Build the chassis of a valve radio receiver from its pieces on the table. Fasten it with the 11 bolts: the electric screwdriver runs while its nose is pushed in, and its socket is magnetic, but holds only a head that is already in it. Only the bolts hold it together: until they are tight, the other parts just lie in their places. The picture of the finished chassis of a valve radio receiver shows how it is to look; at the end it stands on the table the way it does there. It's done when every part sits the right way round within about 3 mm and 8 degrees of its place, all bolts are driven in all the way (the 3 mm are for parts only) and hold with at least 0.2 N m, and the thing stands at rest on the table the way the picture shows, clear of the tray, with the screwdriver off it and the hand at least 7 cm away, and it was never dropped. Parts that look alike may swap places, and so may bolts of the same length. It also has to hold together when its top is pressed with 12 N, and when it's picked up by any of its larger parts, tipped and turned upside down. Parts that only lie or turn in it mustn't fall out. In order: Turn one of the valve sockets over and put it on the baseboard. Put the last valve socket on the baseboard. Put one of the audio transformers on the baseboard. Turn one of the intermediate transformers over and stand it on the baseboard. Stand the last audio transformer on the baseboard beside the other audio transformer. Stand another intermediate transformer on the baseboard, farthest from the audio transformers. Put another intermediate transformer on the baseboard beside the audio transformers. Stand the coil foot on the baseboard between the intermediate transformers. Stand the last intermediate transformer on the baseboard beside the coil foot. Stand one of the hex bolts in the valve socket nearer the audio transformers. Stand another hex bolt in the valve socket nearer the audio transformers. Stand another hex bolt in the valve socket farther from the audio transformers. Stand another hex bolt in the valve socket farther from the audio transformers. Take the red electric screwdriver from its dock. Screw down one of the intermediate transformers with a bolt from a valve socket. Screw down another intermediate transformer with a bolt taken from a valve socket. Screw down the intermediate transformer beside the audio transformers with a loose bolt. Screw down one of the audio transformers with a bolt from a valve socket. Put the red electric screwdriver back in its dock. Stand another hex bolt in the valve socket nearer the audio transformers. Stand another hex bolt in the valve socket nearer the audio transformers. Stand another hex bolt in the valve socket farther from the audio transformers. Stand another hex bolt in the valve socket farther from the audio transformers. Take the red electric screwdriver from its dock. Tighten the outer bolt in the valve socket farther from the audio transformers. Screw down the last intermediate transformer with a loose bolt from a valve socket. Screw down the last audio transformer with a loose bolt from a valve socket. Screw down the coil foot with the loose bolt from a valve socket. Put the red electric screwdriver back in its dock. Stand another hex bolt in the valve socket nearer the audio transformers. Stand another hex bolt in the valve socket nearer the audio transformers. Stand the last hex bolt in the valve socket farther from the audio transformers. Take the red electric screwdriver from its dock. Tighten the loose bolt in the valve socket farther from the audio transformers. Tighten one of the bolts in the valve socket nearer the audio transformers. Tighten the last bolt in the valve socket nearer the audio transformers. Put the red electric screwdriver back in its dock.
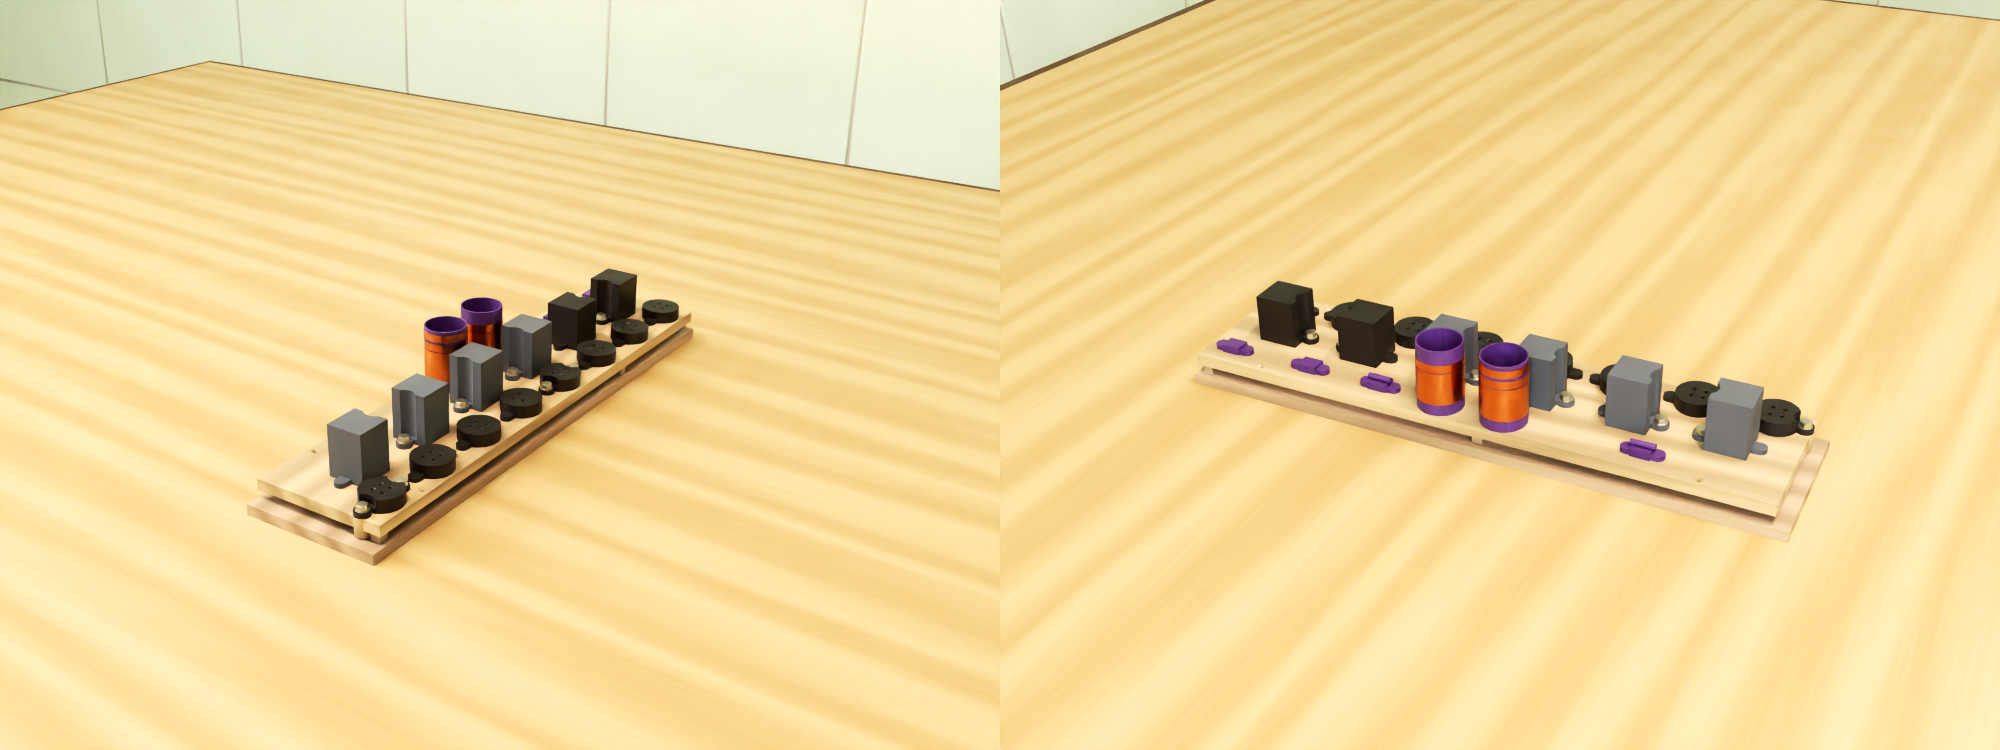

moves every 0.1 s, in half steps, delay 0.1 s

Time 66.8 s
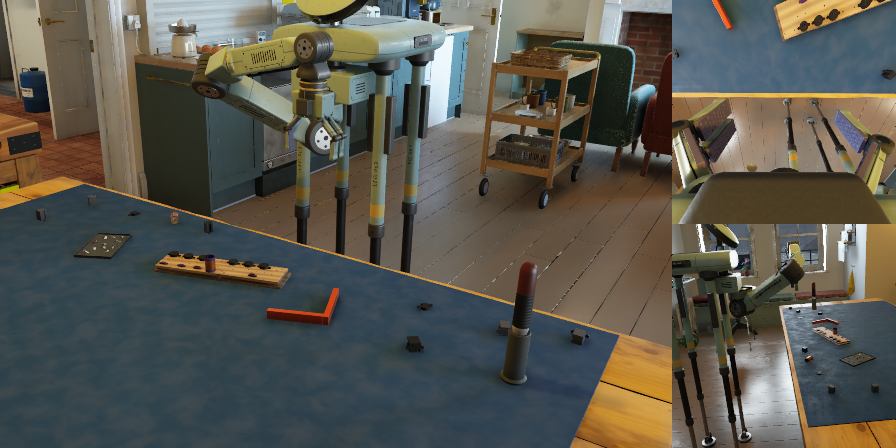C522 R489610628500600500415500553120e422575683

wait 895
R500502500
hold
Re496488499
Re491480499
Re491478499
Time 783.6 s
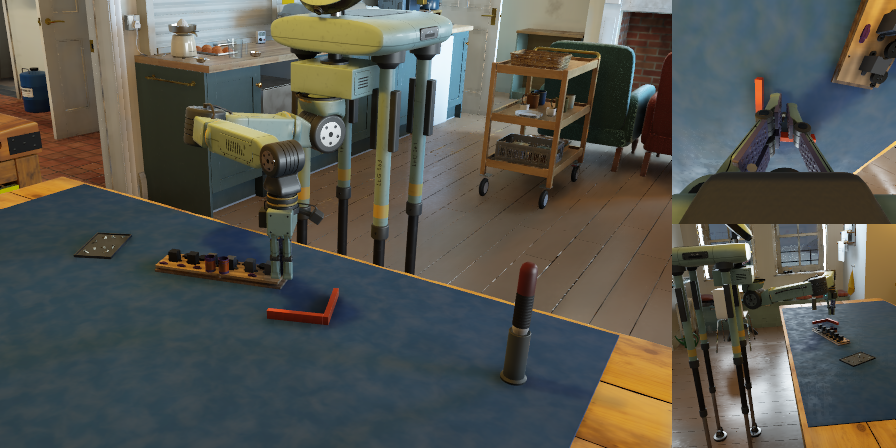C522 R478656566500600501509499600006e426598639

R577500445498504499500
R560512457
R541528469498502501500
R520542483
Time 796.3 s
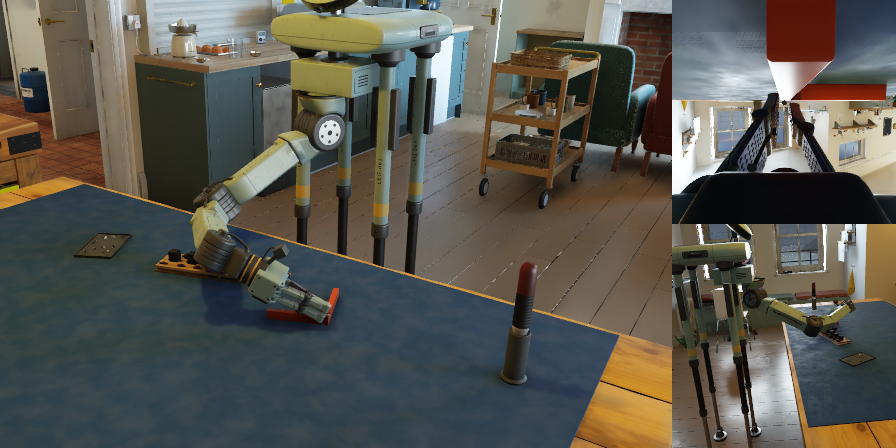C522 R496670552589544486516500599013e427652650

hold
R500502500
R500500500500500500494
hold
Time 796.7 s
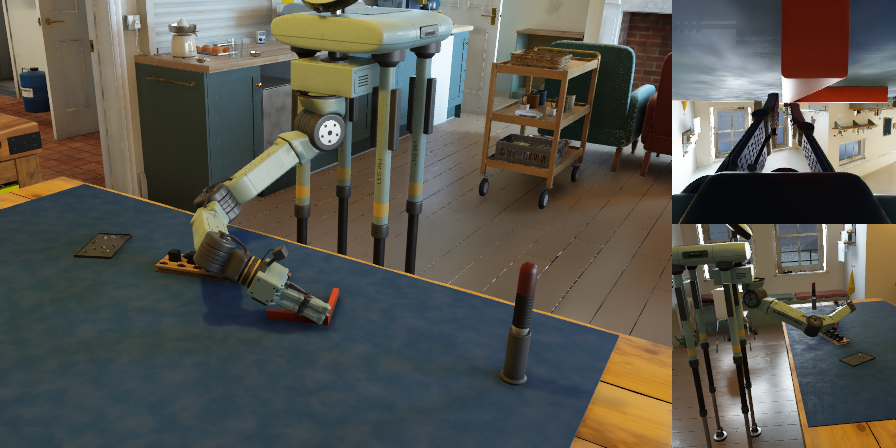C522 R496671551589544486516500599013e428652649

hold
hold
R500500500500500500497
hold
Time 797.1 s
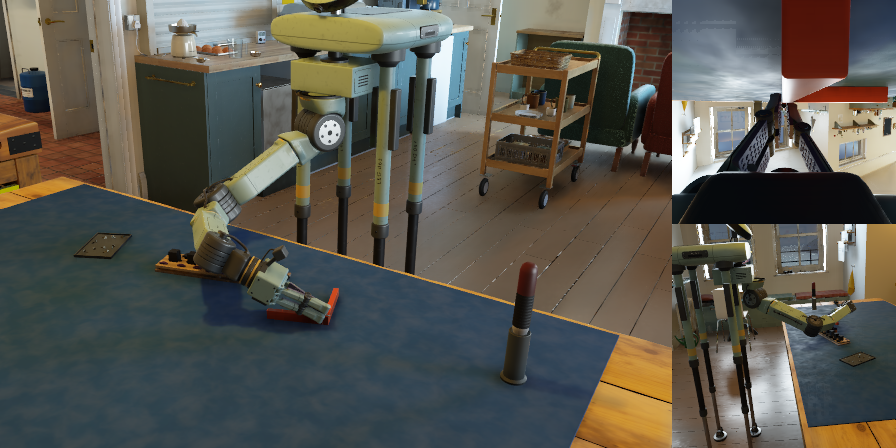C522 R496671551589544486516500599006e428652649

hold
hold
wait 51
R500490500
R500472500
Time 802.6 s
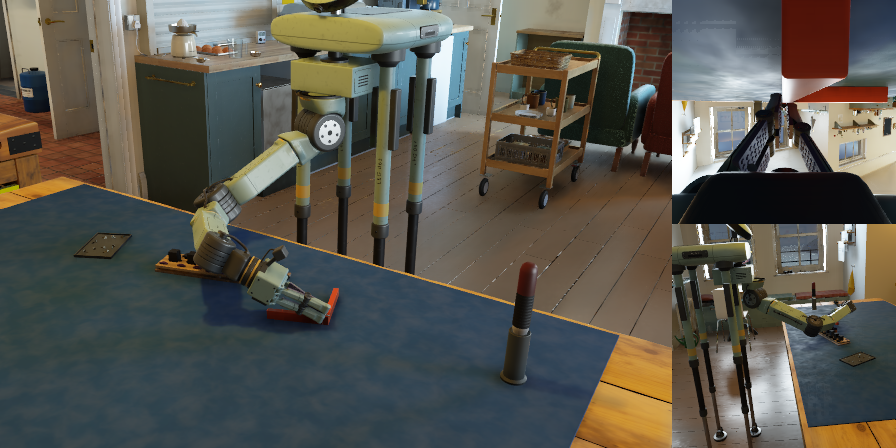C522 R496671551589544486516500599006e428652649

R495448504497500503500
R490430509494498506500
R471436530482488516500
R450468555468476533500
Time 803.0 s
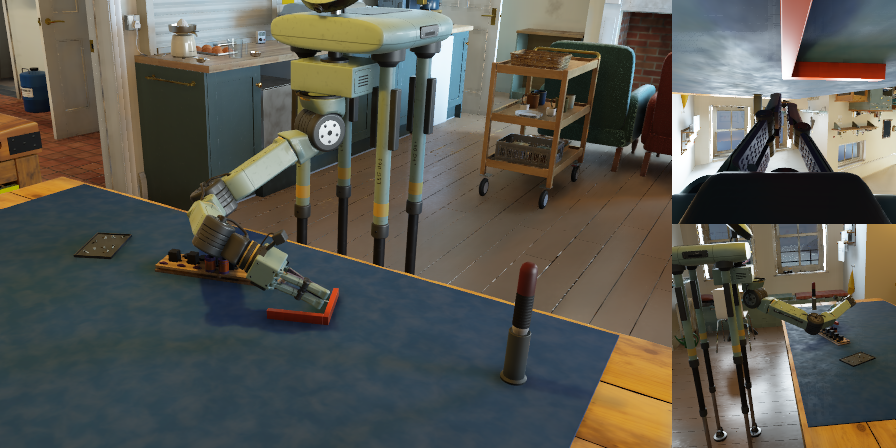C522 R495661552588545485515503599006e425647649

R434490570458468542500
R432502577455462545500
R432504577458456546500
R433502575462454547500
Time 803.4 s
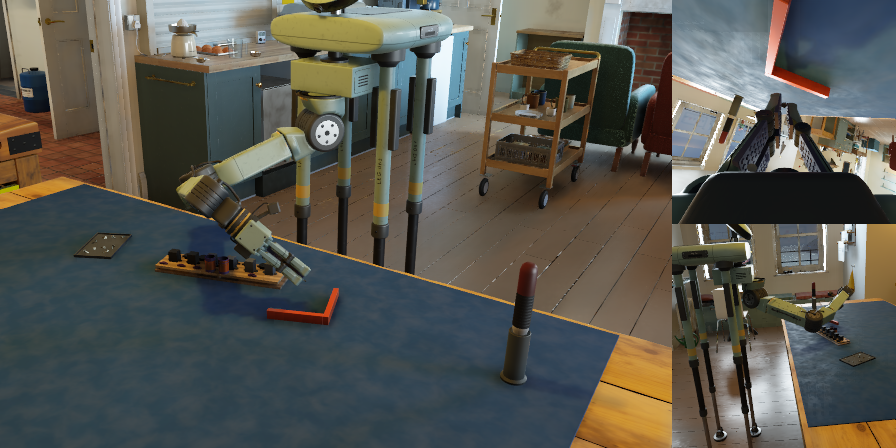C522 R482656566575565487489532594006e416641659

R430500578466450546500
R430500580470446545500
R426500581474444546500
R428502580478444544500
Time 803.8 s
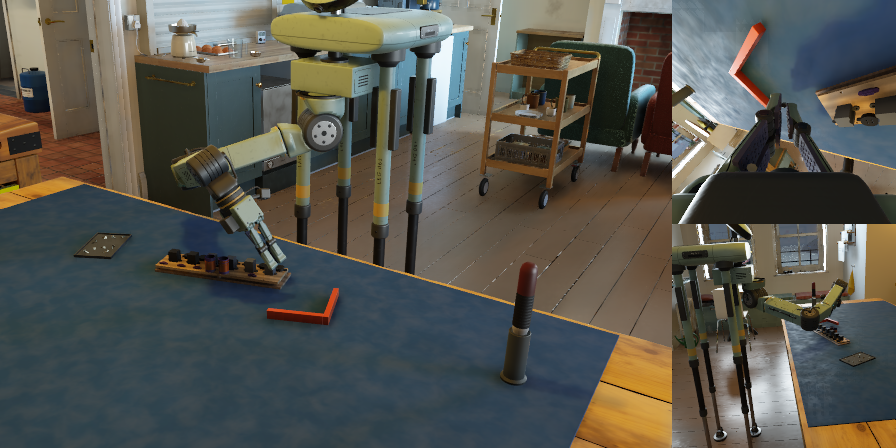C522 R465656585550586490440543568006e407632674

R425502582482440543500
R423500582486438544500e478446563
R425500577491438540500e481432567
R429502574495440539500e486434565
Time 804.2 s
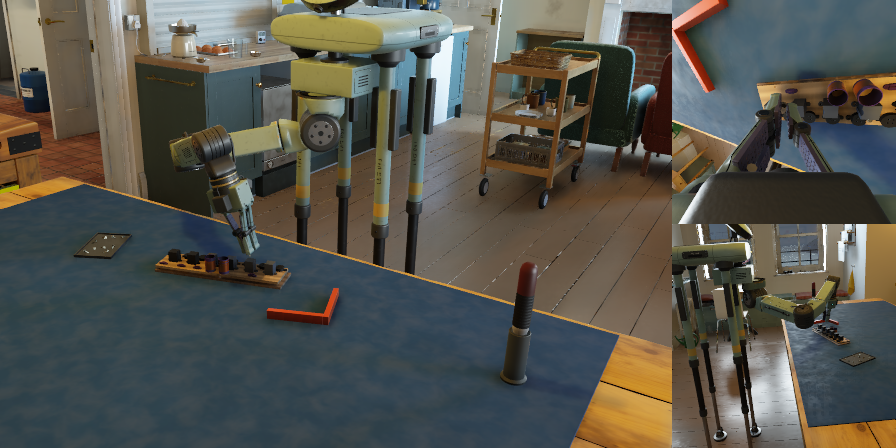C522 R451657601527596493410527534006e403625685

R440506562500446534500e491432561
R453514550502460527500
R468524533501474516500
R485540519502486508500
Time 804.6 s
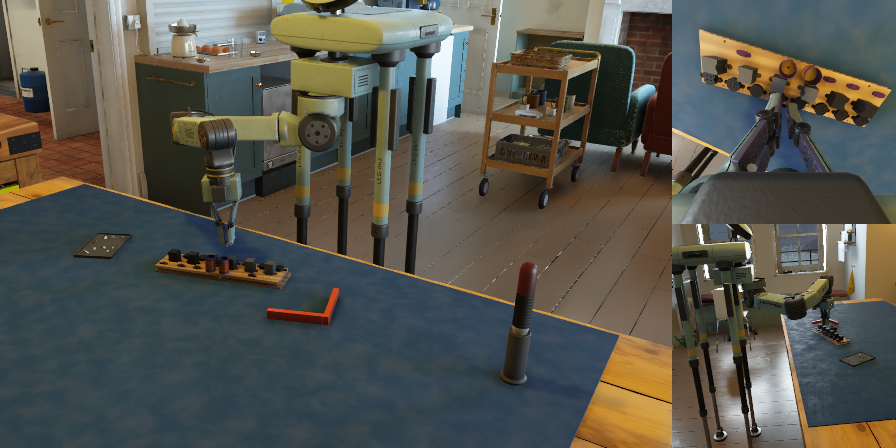C522 R438658614504600497400504496006e401613698

R494540506
R499536502
R501524502
R502510499
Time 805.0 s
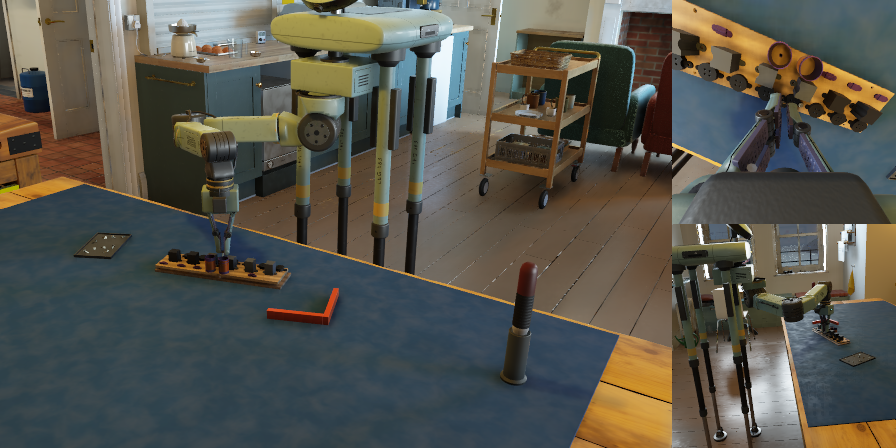C522 R436666617500600498401500490006e402616701

hold
hold
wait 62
R500502500
R500506500
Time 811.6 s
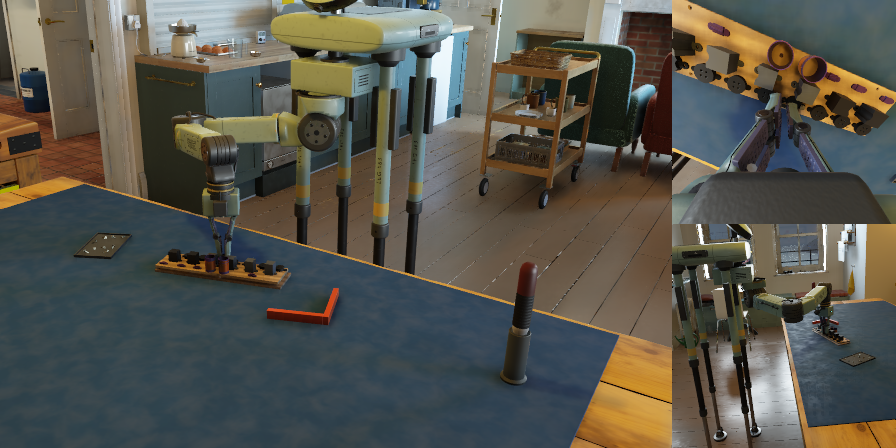C522 R436668617500600498401500490006e402617701

hold
R502504499
R503504497
hold
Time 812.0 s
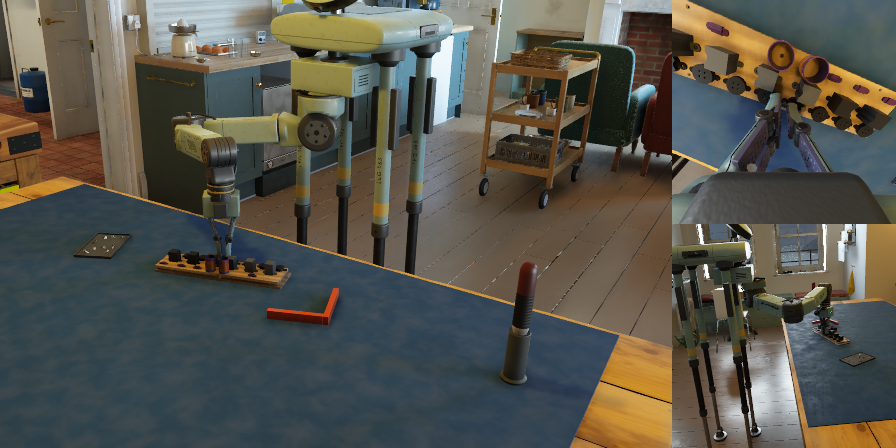C522 R436668617501600498401500490006e402617701

R502504499
R500500500
hold
hold
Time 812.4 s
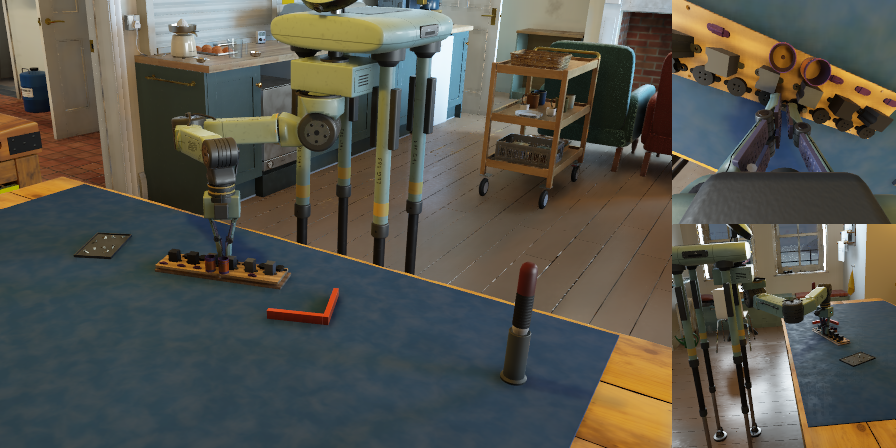C522 R436669617500600498401500490006e402617701

hold
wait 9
R499502498
hold
hold
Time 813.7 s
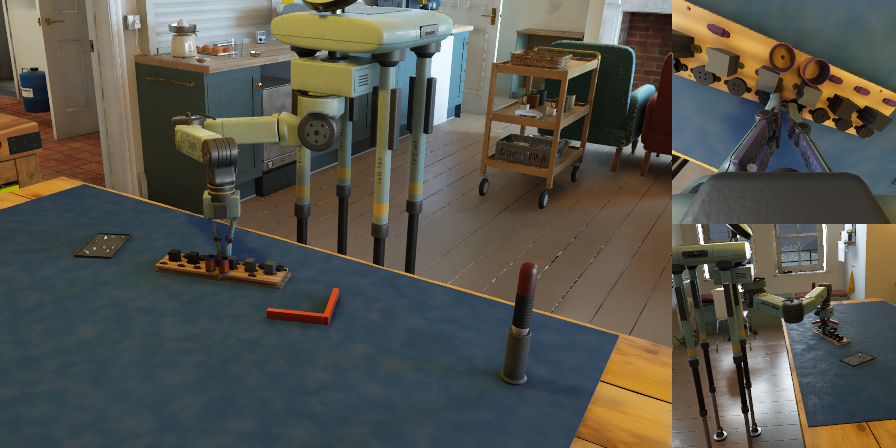C522 R436669617500600498401500490006e402617701

R500502500
R500504500
R499504498
hold
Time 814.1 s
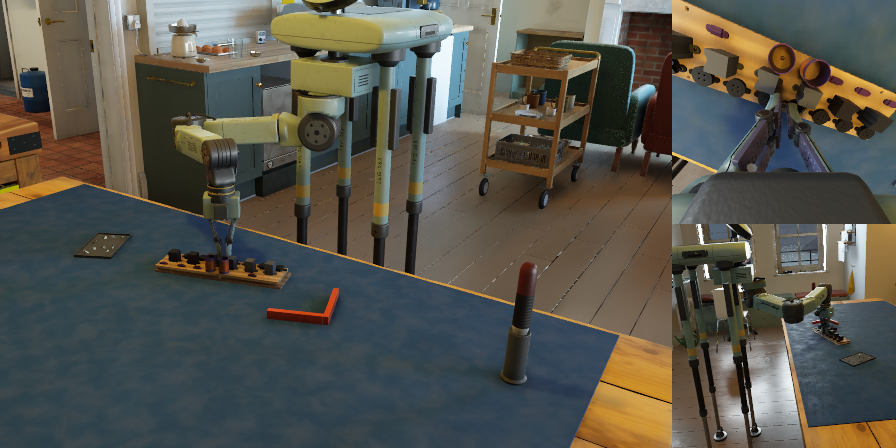C522 R436669617500600498401500490006e402617701

R500500500
R499500498
hold
hold
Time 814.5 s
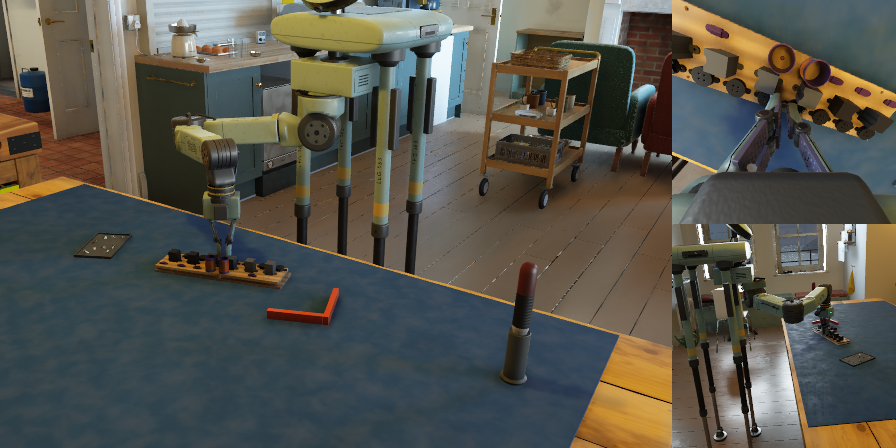C522 R436669616501600498401500490006e402617701

hold
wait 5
R502502499
R502504499
R500504500
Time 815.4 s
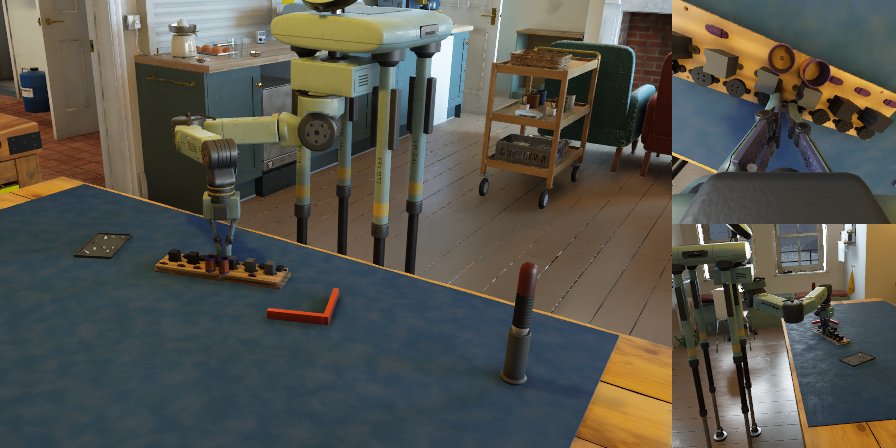C522 R436669616500600498401500490006e402617700

hold
hold
R499502498
hold
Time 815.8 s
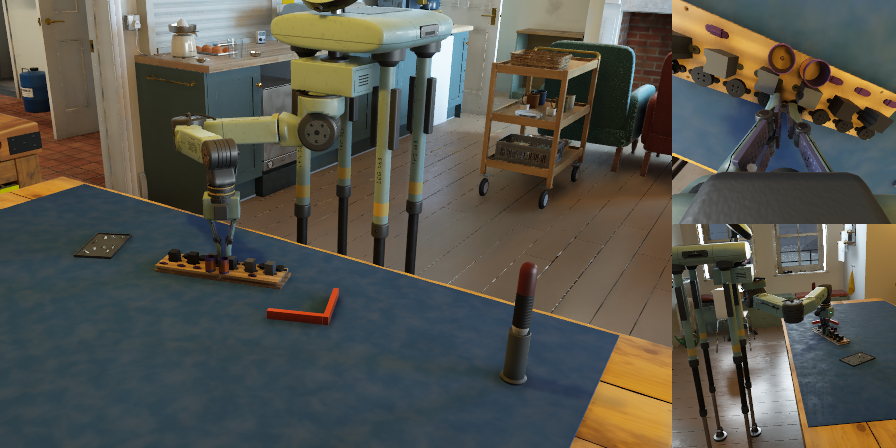C522 R436669616500600498401500490006e402617701

hold
R501502498
hold
R502502499
hold
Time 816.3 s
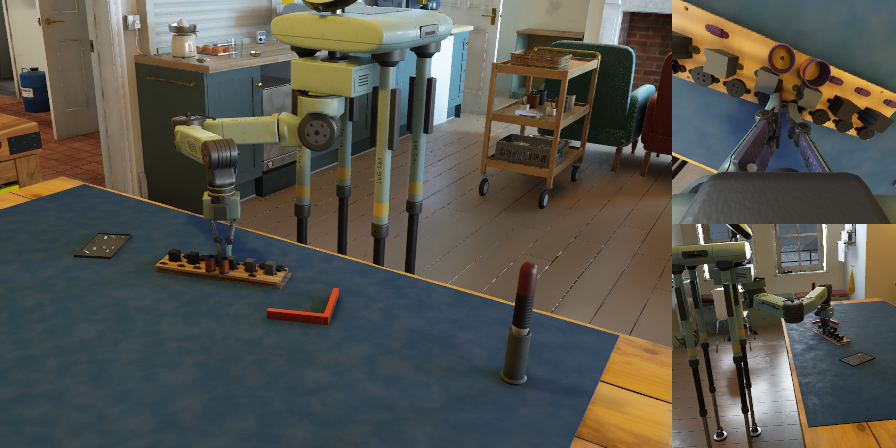C522 R436669616500600498401500490006e402617700

R500502500
hold
hold
hold
hold
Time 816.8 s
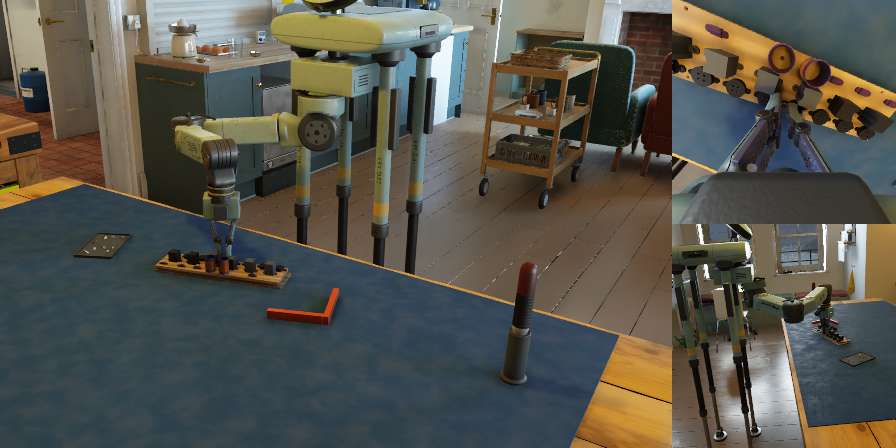C522 R436669616500600498401500490006e402617700

R500502500
hold
Re499434502
R500502500500500500503
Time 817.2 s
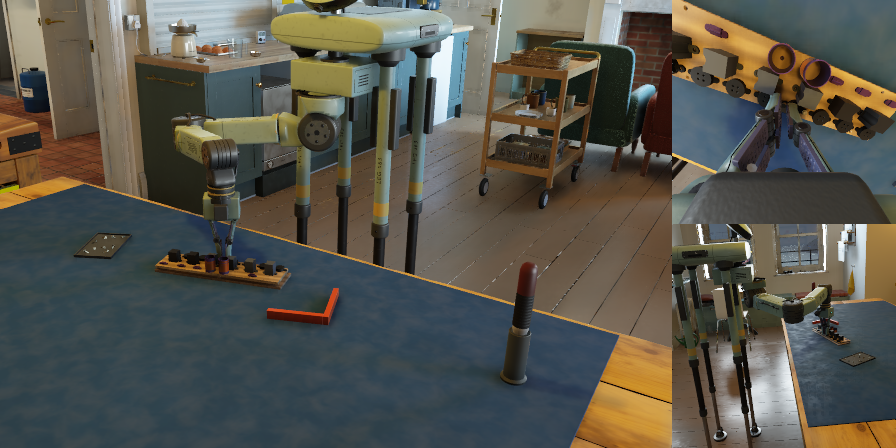C522 R436670616501600498401500490006e402617701

hold
hold
R499500498
hold
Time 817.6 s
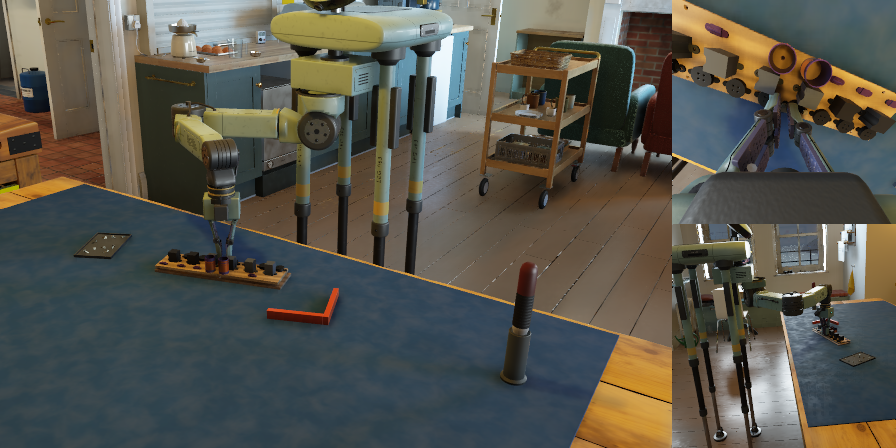C522 R436670616501600498401500490008e401609701

R500496500
R500488500
R500484500
R501486502
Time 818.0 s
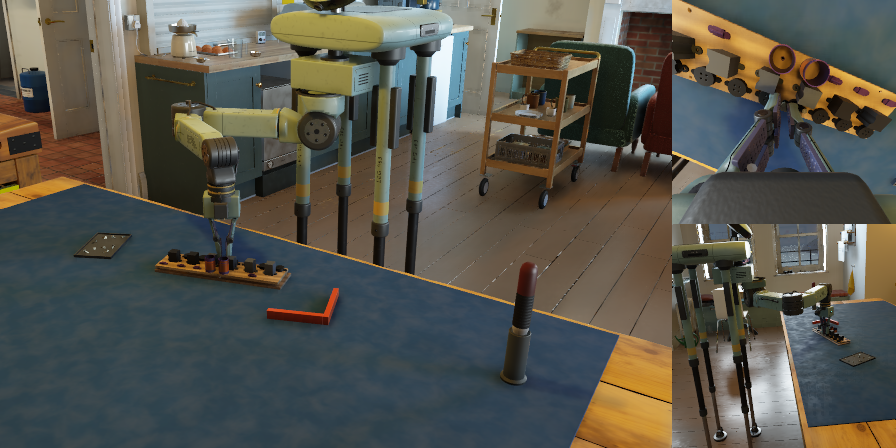C522 R436668616500600498401500490008e401609701

R501490502
hold
hold
hold
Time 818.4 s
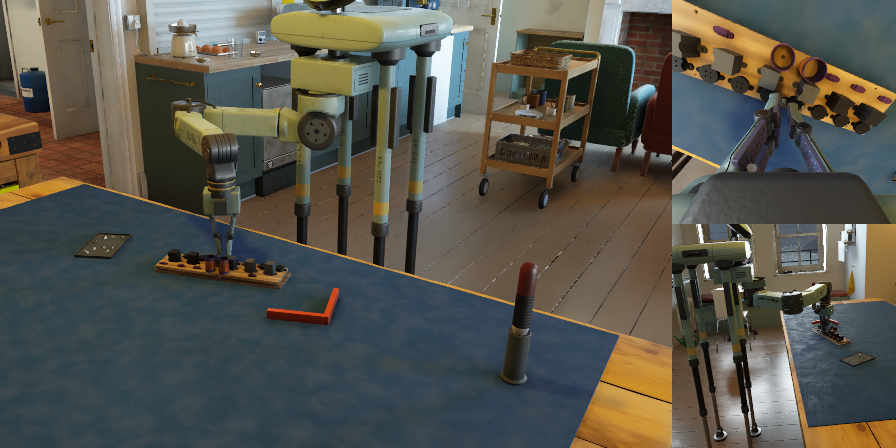C522 R437666617500600498401500490008e401607701

hold
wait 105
R500486500
R498468501500500500503
R483456505500504500500
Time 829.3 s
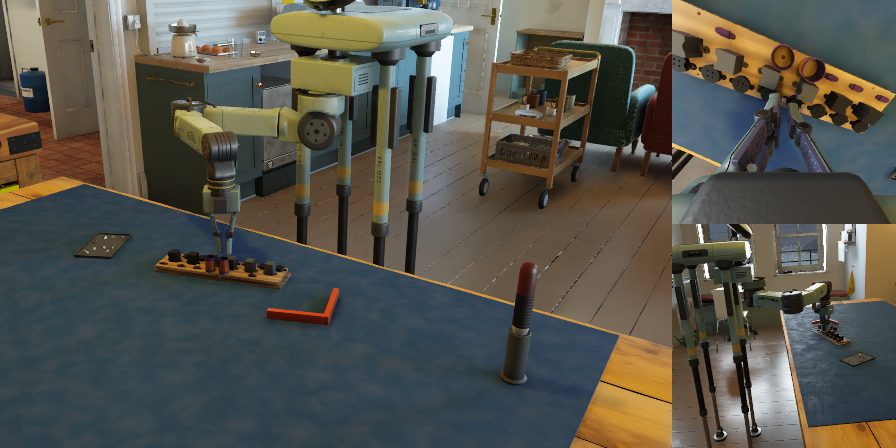C522 R437664616500600498401500490008e401607701

R462452514500512500500
R436466524500520500500
R417488530502526499500
R406500533502528499500
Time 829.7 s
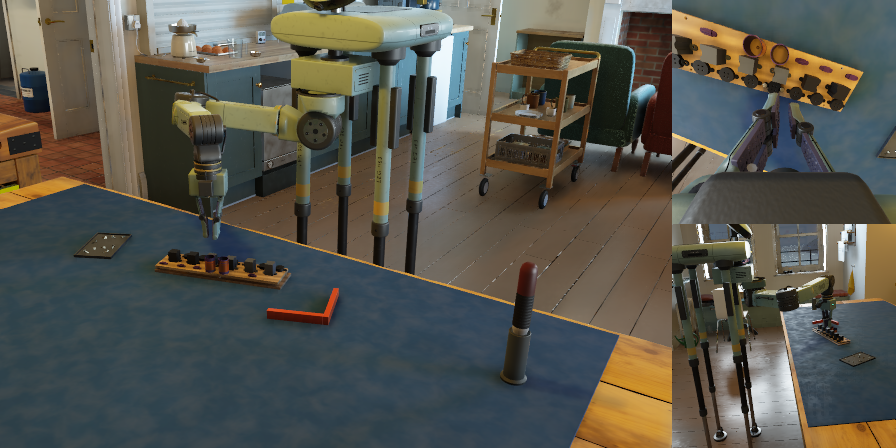C522 R426656620500600498400500501011e402603707

R400504537501528502500
R402502536501528502500
R404498534502530499500
R406500535502530499500
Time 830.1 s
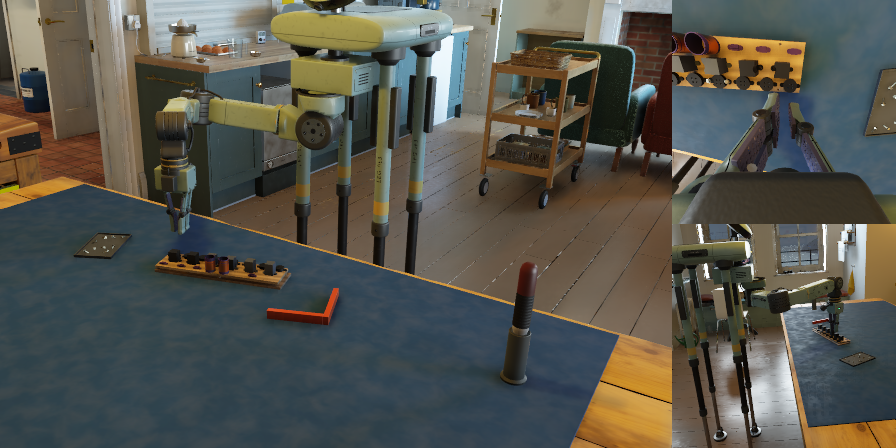C522 R405656628500600499403501522011e404603718

R403504538501530502500
R403504538501530502500
R402504536501530502500
R404502534501528502500
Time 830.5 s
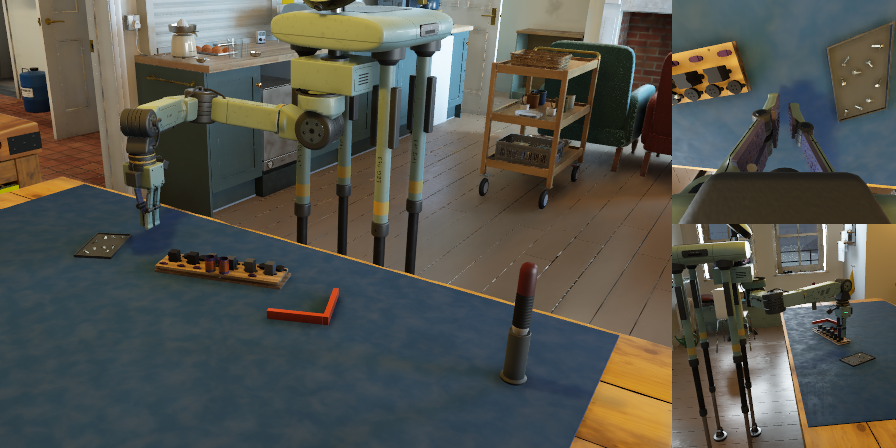C522 R384657636501600499410501544011e405603723

R405498531501528502500
R407498532501528502500
R407502532501528502500
R416506532501526502500
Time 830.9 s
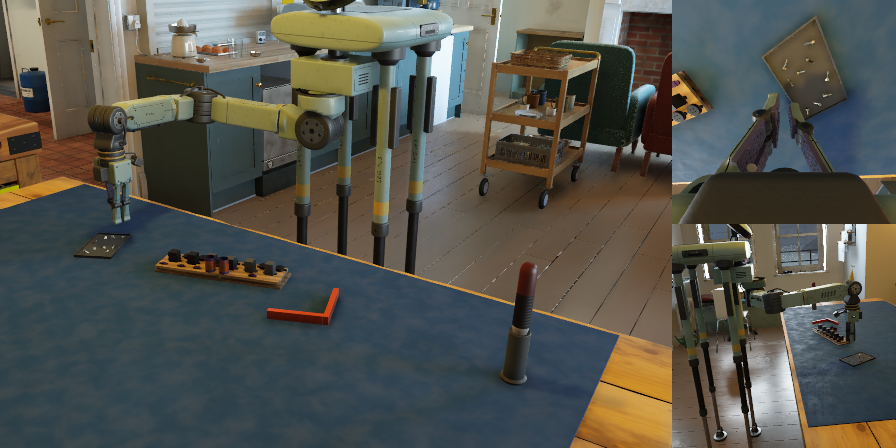C522 R363657644501600500422501562011e405603723

R423508530501524502500
R444520523501516502500
R468534512501508502500e498524492
R487544504501504502500
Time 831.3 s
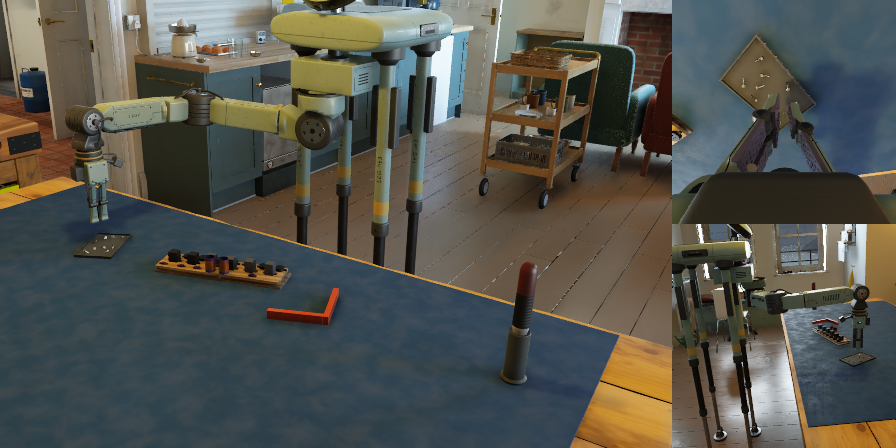C522 R349660650501600500432500573011e404604720

R496548501501502502500
R500542500
R500540500
R499524498
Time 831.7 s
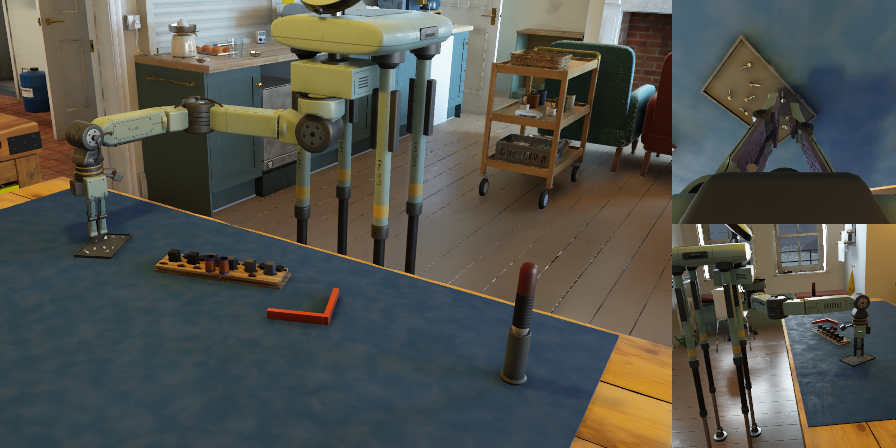C522 R348670650500600500433500574011e404609720

R500510500
R500500500
hold
hold
hold
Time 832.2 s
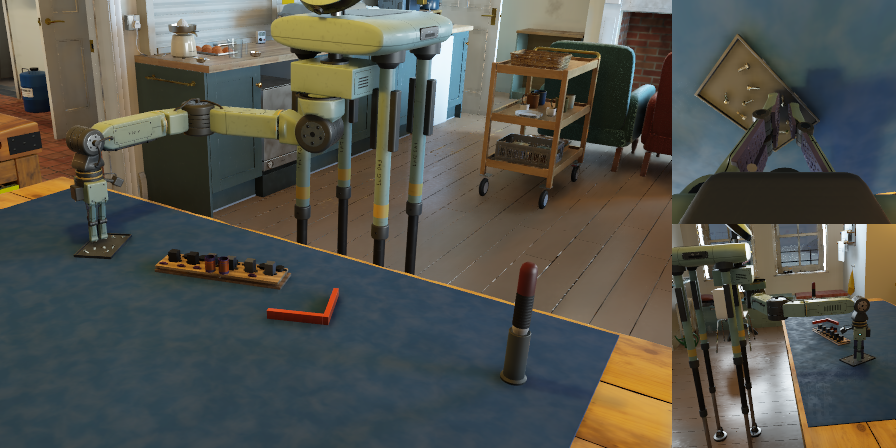C522 R348672650500600500433500574011e404611720

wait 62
R502504499
R504508499
R502510501
R501510502
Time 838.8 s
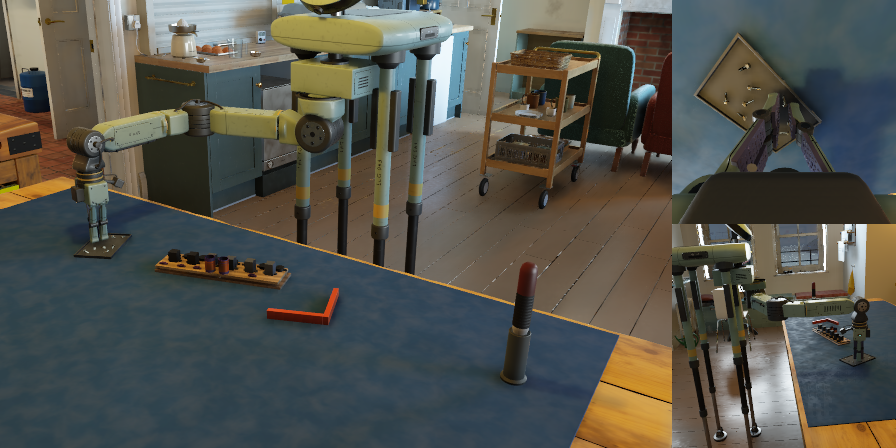C522 R348673650500600500433500574011e404611720

hold
R502504499
R502504499
hold
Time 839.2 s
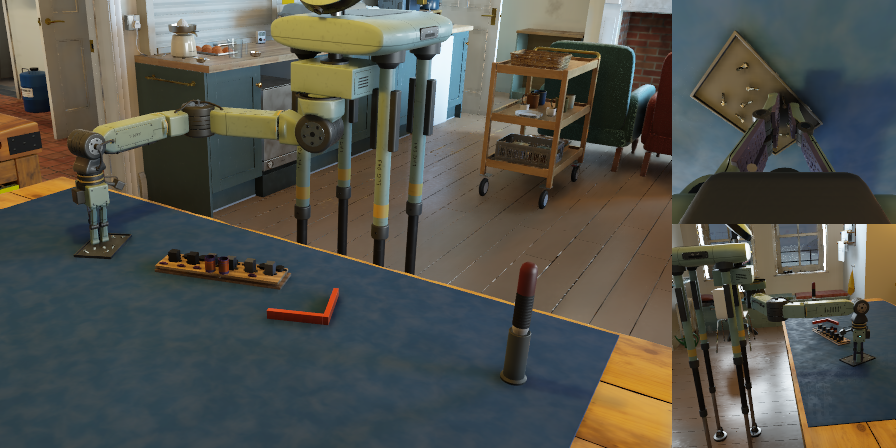C522 R348674650500600500433499574011e404612721

R500504500
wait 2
R501502498500500500494
hold
R500502500500500500495
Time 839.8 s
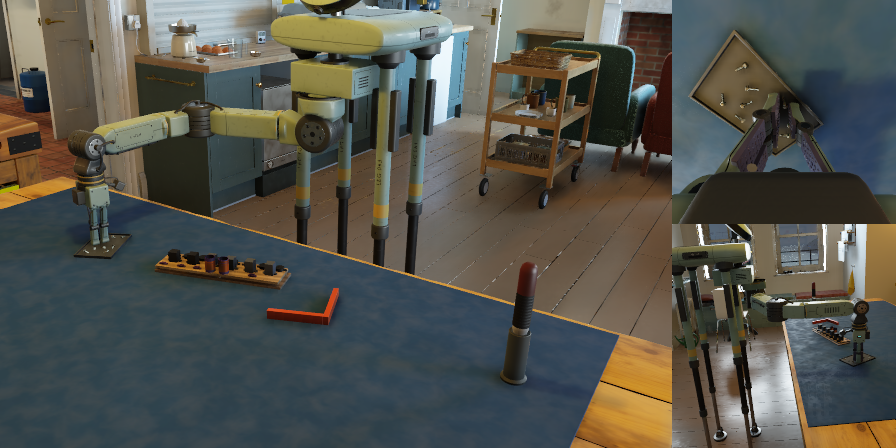C522 R348675650500600500433500574011e404612721

hold
hold
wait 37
R500498500
R500482500
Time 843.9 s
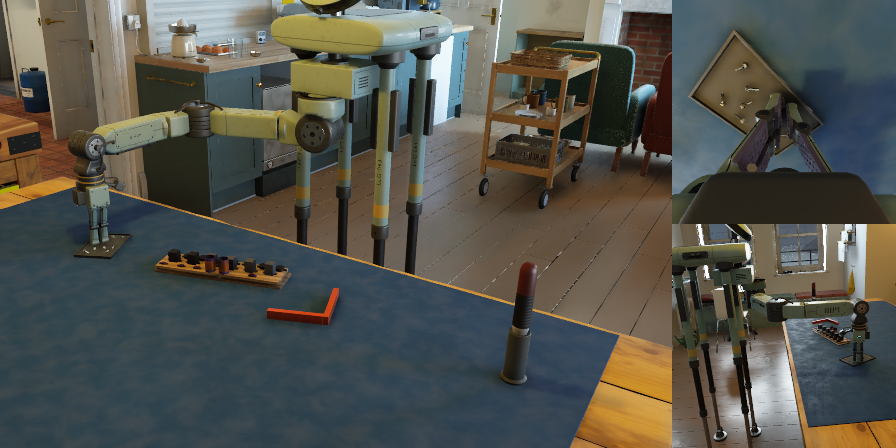C522 R348675650500600500433500574006e404612721

R500462500
R500436500500502500500
R508422493500508500500
R533430477500526500500
